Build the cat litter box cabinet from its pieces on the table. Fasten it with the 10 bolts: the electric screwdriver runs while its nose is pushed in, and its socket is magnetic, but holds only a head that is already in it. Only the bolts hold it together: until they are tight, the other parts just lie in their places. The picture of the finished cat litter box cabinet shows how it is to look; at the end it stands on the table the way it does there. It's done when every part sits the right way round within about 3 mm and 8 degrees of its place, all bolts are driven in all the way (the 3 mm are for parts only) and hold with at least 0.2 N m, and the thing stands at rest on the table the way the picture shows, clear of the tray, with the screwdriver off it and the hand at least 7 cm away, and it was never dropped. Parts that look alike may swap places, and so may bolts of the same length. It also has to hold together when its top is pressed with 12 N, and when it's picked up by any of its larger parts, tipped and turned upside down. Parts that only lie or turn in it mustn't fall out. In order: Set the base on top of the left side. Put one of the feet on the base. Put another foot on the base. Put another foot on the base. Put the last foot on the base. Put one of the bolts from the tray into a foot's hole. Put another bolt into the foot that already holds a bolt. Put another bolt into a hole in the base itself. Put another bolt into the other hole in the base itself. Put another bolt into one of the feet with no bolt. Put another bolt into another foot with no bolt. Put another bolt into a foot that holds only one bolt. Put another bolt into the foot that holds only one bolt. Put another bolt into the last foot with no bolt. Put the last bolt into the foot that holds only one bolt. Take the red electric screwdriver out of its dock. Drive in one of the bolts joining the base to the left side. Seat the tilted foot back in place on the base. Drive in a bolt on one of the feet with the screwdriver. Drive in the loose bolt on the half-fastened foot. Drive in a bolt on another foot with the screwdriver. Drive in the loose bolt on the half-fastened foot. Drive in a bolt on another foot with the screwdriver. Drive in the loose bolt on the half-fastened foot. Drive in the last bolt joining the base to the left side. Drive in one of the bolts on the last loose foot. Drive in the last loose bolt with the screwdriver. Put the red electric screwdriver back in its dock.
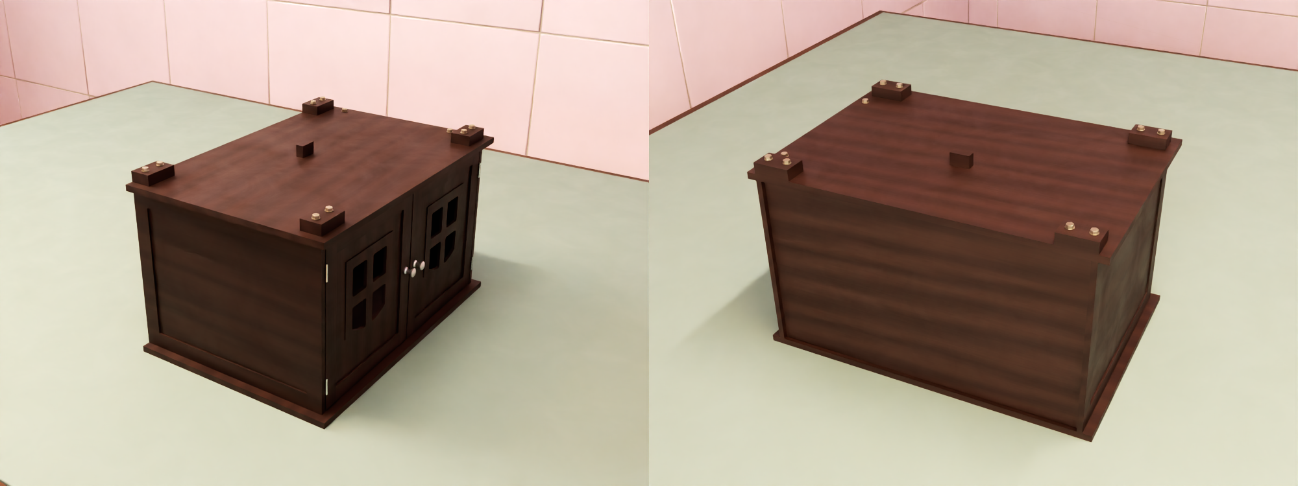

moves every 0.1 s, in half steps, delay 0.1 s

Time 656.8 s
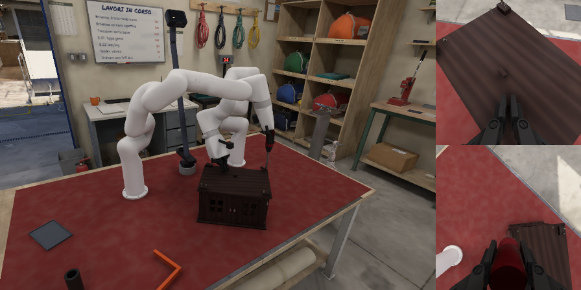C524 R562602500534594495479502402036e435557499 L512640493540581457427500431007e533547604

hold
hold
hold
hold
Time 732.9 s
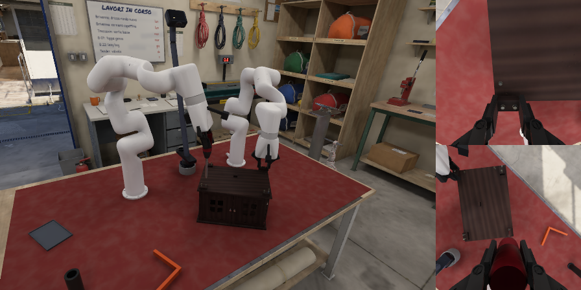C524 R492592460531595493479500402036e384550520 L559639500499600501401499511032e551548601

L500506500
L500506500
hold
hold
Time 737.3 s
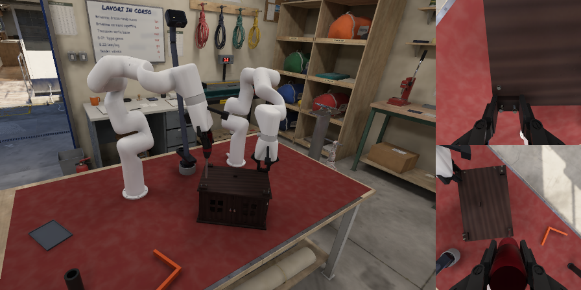C524 R492592460531595493479500402036e384550520 L558641500499600501401499511032e550548601

hold
hold
hold
hold
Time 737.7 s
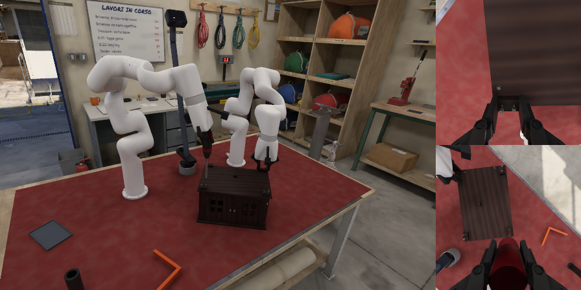C524 R492592460531595493479500402036e384550520 L558641500499600501401499511032e550548601

hold
hold
hold
hold
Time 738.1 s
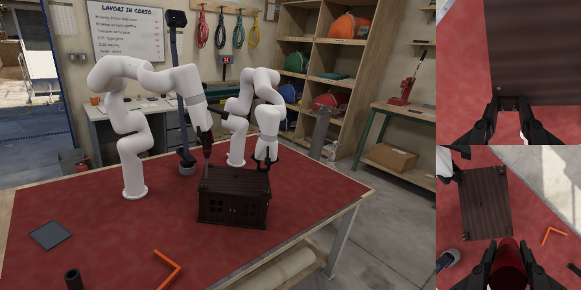C524 R492592460531595493479500402036e384550520 L558641500499600501401499511032e550548601

hold
hold
hold
hold
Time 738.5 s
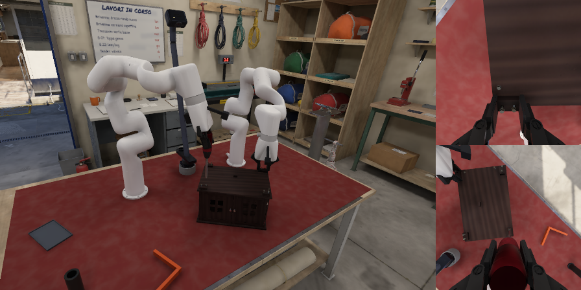C524 R492592460531595493479500402036e384550520 L558641500499600501401499511032e550548601

hold
hold
hold
hold
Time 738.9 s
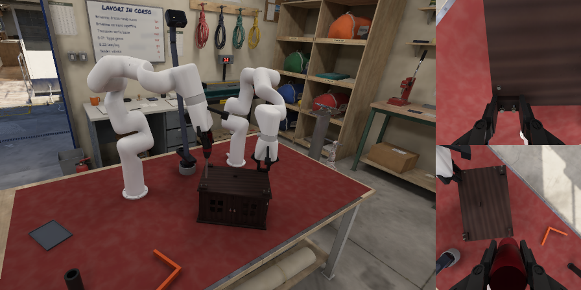C524 R492592460531595493479500402036e384550520 L558641500499600501401499511032e550548601

hold
hold
hold
hold
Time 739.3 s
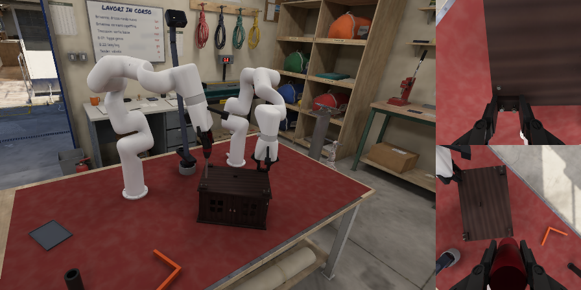C524 R492592460531595493479500402036e384550520 L558641500499600501401499511032e550548601

hold
hold
hold
hold
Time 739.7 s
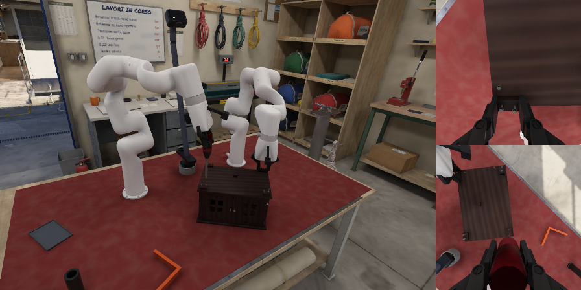C524 R492592460531595493479500402036e384550520 L558641500499600501401499511032e550548601

hold
hold
hold
hold
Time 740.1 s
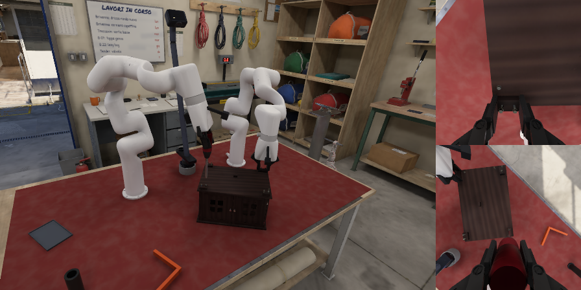C524 R492592460531595493479500402036e384550520 L558641500499600501401499511032e550548601

hold
hold
hold
hold
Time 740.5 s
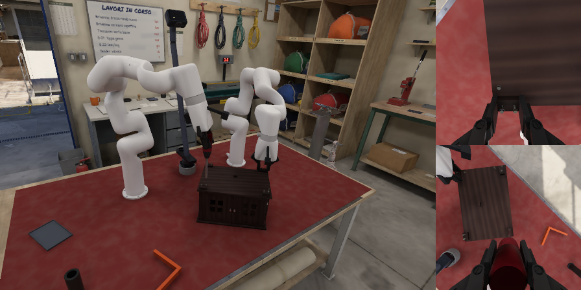C524 R492592460531595493479500402036e384550520 L558641500499600501401499511032e550548601

hold
hold
hold
hold
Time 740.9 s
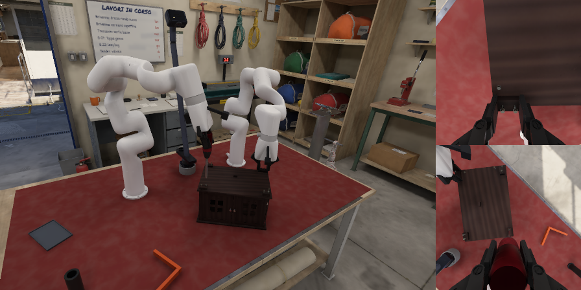C524 R492592460531595493479500402036e384550520 L558641500499600501401499511032e550548601

hold
hold
hold
hold
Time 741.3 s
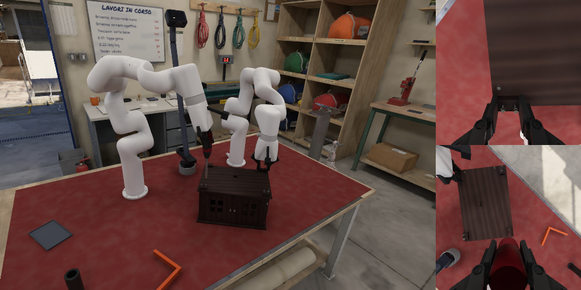C524 R492592460531595493479500402036e384550520 L558641500499600501401499511032e550548601

hold
hold
R499498504 L500504500500500500515
R501500520 L500504500500500500512
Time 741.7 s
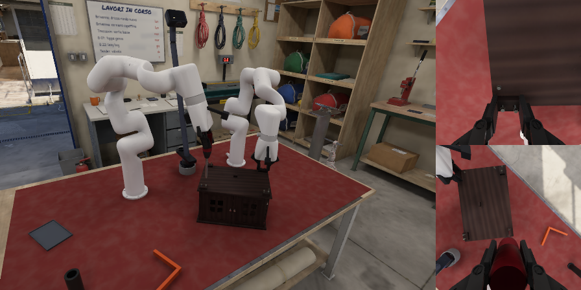C524 R492592460531595493478500402036e384550520 L558641500499600501401499511032e550548601

R503504543 L500502500
R504506567 L501496503
R503506586 L500486500499500502500
R504510599 L497476498496504502500
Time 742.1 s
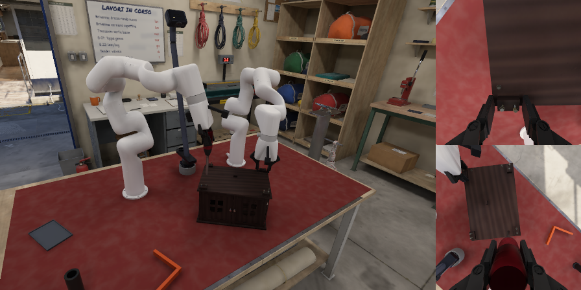C524 R493593472531595493478500402036e380552523 L558640500499600501401499511044e551548601

R504512606 L490472493494510506500
R503510600 L480472487491520511500
R505506597 L471478478486530517464
R505510590 L463488473480540520500
